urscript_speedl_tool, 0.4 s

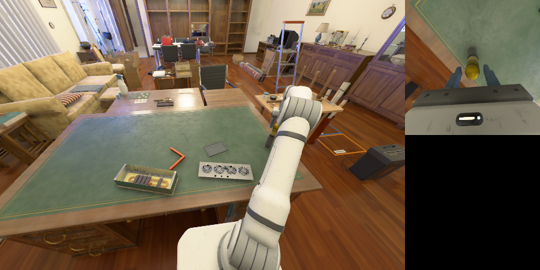R 465 524 669, 0 100 1, -93 -1 36, 52. Base. Camera 709, 0 66 75, 100 0 0

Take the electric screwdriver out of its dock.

speedl(in_tool([0.000, -0.003, 0.101, 0.00, 0.00, 0.00]), a=5)
rq_move(136)
set_base([0.000, 0.000, 0.000])
